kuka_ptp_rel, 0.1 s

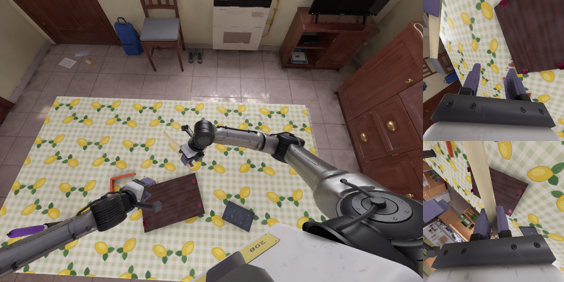R joints 31 25 -54 108 64 -77 49, 401 -9 230, -10 58 -81, 13 -80 -58, 15. L joints 85 54 -126 133 35 -42 -40, 366 173 254, 28 -38 -88, -55 69 -47, 48. Torso joints 507. Base. Camera 209 -26 870, 32 -17 -93, -48 -88 0

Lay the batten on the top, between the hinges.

R: PTP_REL {A1 -1.58, A2 -1.49, A3 -0.54, A4 -0.87, A5 1.54, A6 2.11, A7 -3.21}
R: GRIP(0.4)
L: PTP_REL {A1 -0.36, A2 -0.53, A3 -0.42, A4 -1.99, A5 0.49, A6 3.97, A7 -3.28}
L: GRIP(51.0)
SET_torso({t1 -0.9})
